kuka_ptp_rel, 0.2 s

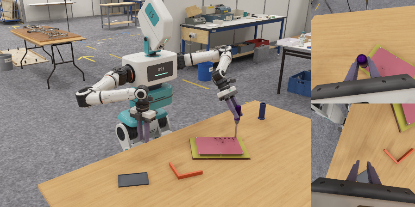R joints 73 69 -67 115 -92 99 -61, 400 -332 148, 0 0 -100, 97 26 0, 29. L joints 107 47 -113 112 -119 66 -101, 574 223 175, 59 6 -81, 10 -100 -1, 32. Torso joints 325. Base. Camera 1537 -1153 925, -72 58 -38, 63 78 -2

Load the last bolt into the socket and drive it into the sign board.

L: GRIP(0.3)
